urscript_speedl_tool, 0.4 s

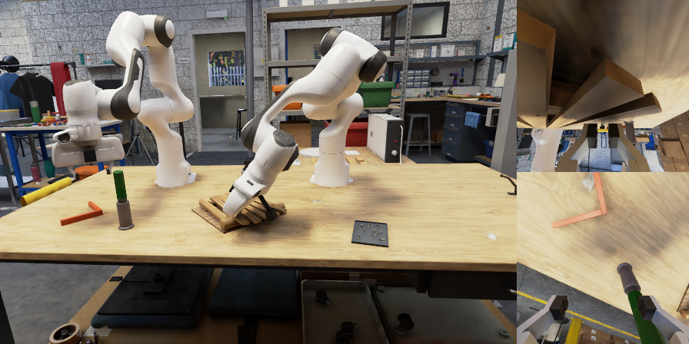R -537 257 1000, 0 100 -1, 88 0 47, 80. L -77 377 935, -51 83 24, -43 0 -90, 12. Camera 436, -1 26 96, 100 4 0

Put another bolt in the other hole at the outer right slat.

speedl(in_tool([0.000, 0.000, 0.000, 0.00, 0.00, 0.00]), a=5) # right
rq_move(1) # right
speedl(in_tool([-0.002, -0.002, -0.029, 0.02, 0.05, -0.03]), a=5) # left
rq_move(217) # left
